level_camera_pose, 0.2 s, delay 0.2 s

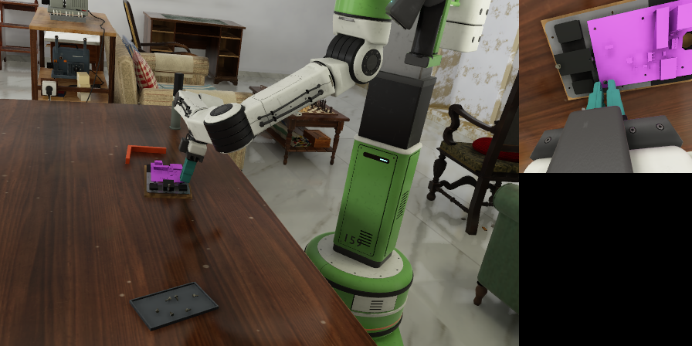R -147 594 1427, -22 97 -5, -20 0 98, 10. Base. Camera 629, 5 36 93, 99 -13 0
R463648607478597495480500598010 B500500500

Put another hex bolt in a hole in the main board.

R464645607
